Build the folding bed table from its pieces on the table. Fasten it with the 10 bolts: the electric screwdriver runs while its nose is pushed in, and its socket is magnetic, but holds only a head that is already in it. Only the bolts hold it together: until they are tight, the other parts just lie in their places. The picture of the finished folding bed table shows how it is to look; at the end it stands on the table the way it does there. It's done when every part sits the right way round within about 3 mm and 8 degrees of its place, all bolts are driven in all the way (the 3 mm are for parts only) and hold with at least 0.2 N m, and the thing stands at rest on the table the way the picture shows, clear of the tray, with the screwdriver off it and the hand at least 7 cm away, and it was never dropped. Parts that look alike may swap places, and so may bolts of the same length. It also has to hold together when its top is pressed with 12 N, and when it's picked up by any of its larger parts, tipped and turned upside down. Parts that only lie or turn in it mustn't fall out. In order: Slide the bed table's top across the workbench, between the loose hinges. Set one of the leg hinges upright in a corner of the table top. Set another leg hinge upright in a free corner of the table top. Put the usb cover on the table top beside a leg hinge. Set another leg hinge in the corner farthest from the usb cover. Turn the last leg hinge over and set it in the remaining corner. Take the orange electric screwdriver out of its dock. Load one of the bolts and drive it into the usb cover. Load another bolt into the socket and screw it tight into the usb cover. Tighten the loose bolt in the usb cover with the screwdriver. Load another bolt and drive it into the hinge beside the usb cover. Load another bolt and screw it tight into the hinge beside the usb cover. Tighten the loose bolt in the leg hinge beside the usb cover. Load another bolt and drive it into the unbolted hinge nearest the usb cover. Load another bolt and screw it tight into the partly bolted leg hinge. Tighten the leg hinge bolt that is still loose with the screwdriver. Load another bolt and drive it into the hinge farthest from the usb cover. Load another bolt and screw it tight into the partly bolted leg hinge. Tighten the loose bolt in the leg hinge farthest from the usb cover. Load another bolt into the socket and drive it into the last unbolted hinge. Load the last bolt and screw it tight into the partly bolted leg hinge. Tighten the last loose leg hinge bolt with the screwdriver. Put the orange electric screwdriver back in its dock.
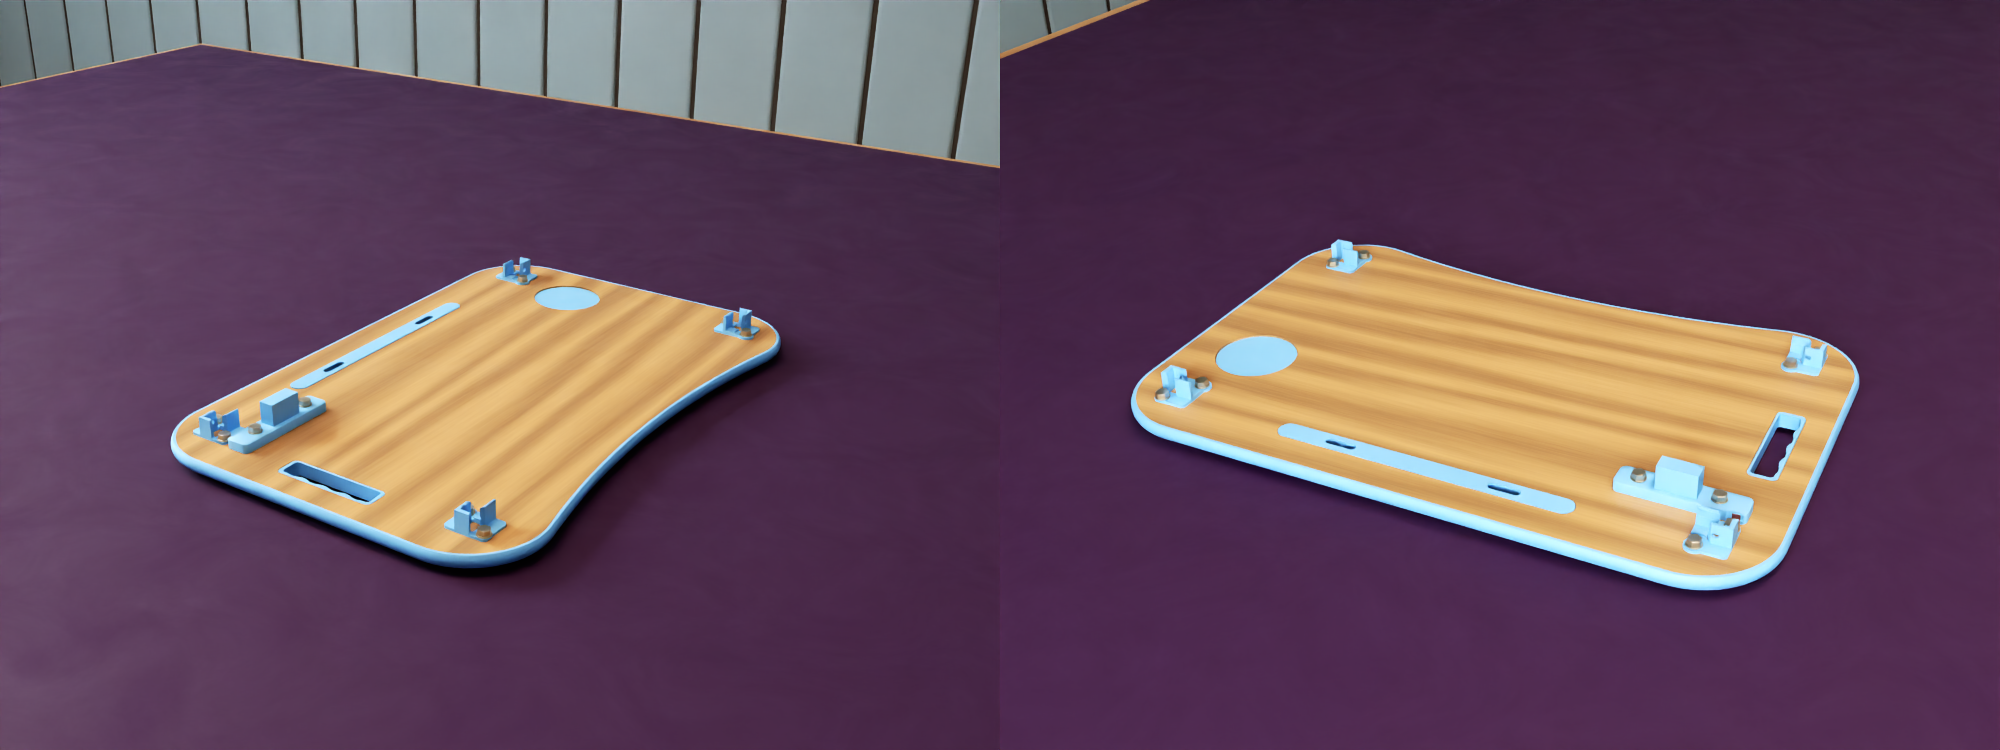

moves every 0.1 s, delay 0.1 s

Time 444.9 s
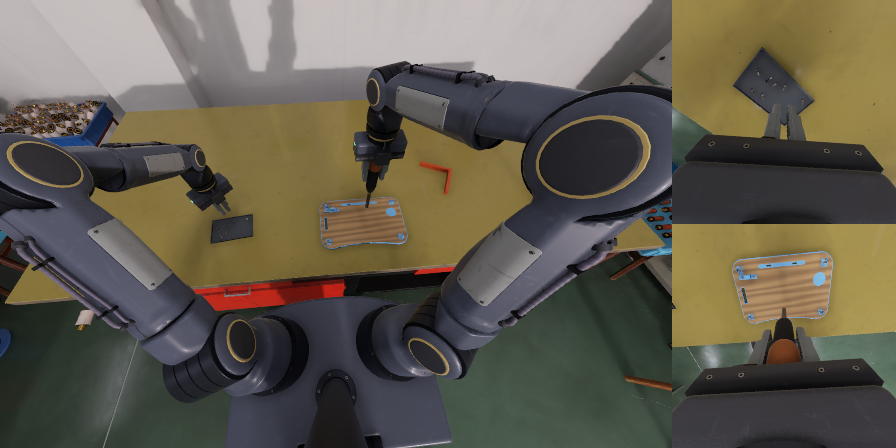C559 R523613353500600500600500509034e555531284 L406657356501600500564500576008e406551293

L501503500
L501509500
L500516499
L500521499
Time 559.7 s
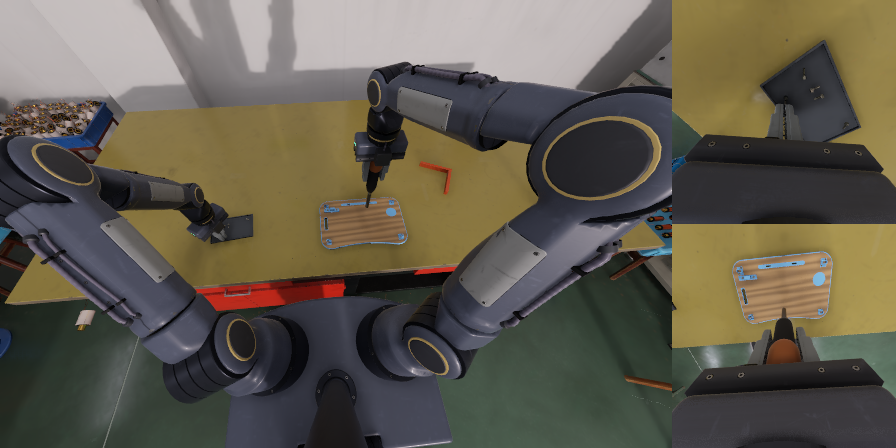C559 R524613352500600501600500508034e556531284 L400677340500600499547501588002e405554296

L496500502
L492498505
L490498506
L490499505
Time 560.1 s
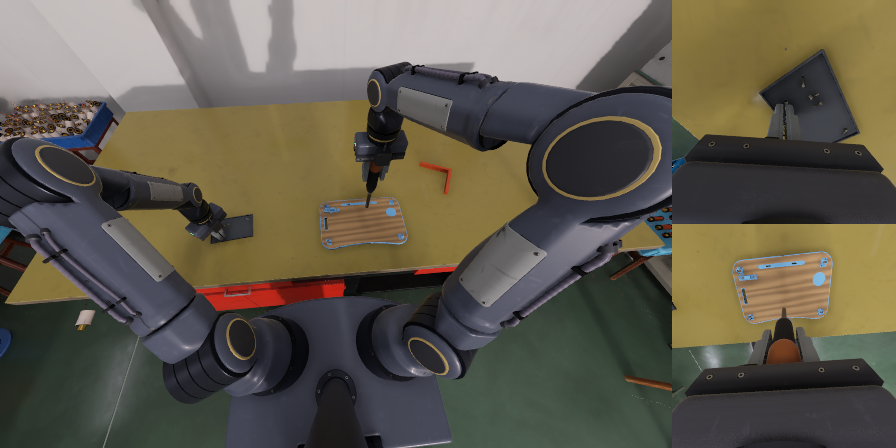C559 R524613352499600501600500508034e556531284 L397677342500600499547501588002e403555296

L491500504
L493500503500500500507
hold
hold
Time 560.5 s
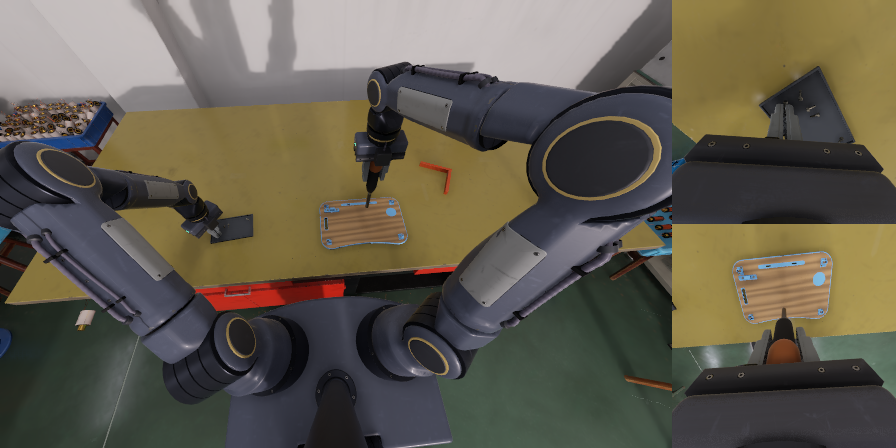C559 R524613352500600501600500508034e556531284 L393677344500600499547501588002e402557297

L500499499
hold
hold
L501500499
